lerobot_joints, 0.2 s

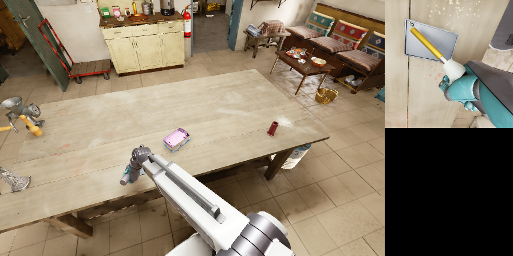R joints -28 71 80 31 -57 132, 563 384 62, 32 86 -40, -33 -29 -90, 0, tips 36 65 102, 19 31 75, 6 29 74, -8 25 72, -21 28 72. Torso joints 685. Base. Camera 31 151 904, 65 -19 -73, -27 -96 0
{"j1.pos": -27.5, "j2.pos": 71.4, "j3.pos": 80.1, "j4.pos": 30.9, "j5.pos": -56.8, "j6.pos": 132.5, "grip.pos": 0, "thumb_x.pos": 36.2, "thumb_y.pos": 65.4, "thumb_z.pos": 101.7, "index_x.pos": 18.9, "index_y.pos": 30.9, "index_z.pos": 75.5, "middle_x.pos": 5.6, "middle_y.pos": 28.8, "middle_z.pos": 73.9, "ring_x.pos": -8.1, "ring_y.pos": 24.9, "ring_z.pos": 72.1, "little_x.pos": -20.6, "little_y.pos": 27.6, "little_z.pos": 71.8, "t1.pos": 685.0, "forward.pos": 0.0, "left.pos": 0.0, "turn_left.pos": 0.0}

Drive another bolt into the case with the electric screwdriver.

{"j1.pos": -27.7, "j2.pos": 71.4, "j3.pos": 84.6, "j4.pos": 30.6, "j5.pos": -56.9, "j6.pos": 135.3, "grip.pos": 0, "thumb_x.pos": 33.4, "thumb_y.pos": 74.6, "thumb_z.pos": 95.7, "index_x.pos": 18.8, "index_y.pos": 30.0, "index_z.pos": 53.5, "middle_x.pos": 5.5, "middle_y.pos": 29.7, "middle_z.pos": 64.0, "ring_x.pos": -8.5, "ring_y.pos": 26.9, "ring_z.pos": 53.1, "little_x.pos": -17.6, "little_y.pos": 27.8, "little_z.pos": 46.1, "t1.pos": 685.1, "forward.pos": 0.0, "left.pos": 0.0, "turn_left.pos": 0.0}
